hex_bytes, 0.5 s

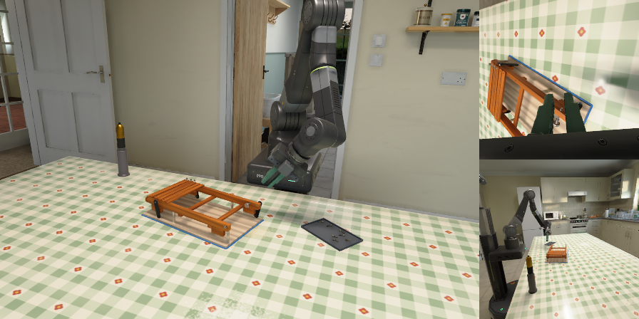R 98 389 979, -54 78 32, 80 60 -10, 13. Base. Camera 504, 1 31 95, 100 -3 0

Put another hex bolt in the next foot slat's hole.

7F29F86F38E37F439AE1A800800800
